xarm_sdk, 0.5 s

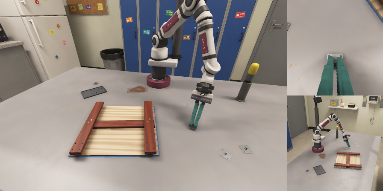R 394 236 25, 51 -14 -85, -27 -96 0, 6. Camera 867 158 434, -81 -26 -52, -29 96 -2
arm.set_servo_cartesian([394.0, 235.7, 25.4, 180.0, -31.7, -15.6])
arm.set_gripper_position(60)

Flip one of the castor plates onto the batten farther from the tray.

arm.set_servo_cartesian([395.9, 208.9, 61.5, 180.2, -32.2, -32.3])
arm.set_gripper_position(0)
